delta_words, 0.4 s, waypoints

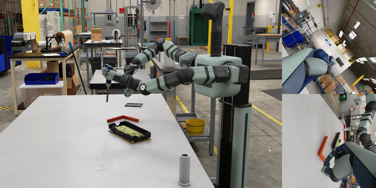R -100 486 2101, -42 86 -29, 49 -5 -87, 0, tips 15 33 90, 16 43 92, 6 38 53, -8 37 47. L -205 248 1800, -71 -42 57, 58 11 81, 0, tips 31 -53 87, 17 -29 65, 5 -27 63, -7 -23 59. Base. Camera 589, 0 22 98, 100 1 0

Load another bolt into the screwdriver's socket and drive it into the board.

R left 8 up 18 near 79 tipnear 6 cw 1 tipleft 11t502510494i501491493m500500501r500500500 L left 1 down 9 away 1 tipaway 0t498490493i500493477m500491480r499487481 B500500500
